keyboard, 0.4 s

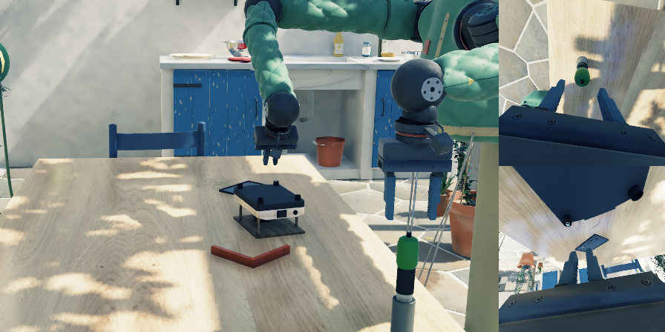R 65 441 1897, -11 77 62, -98 0 -17, 16. L 273 346 1124, 1 100 0, -100 1 -3, 60. Camera 593, 0 24 97, 100 -2 0

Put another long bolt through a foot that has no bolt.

R> a18 f15 w53 q13 j1 x5
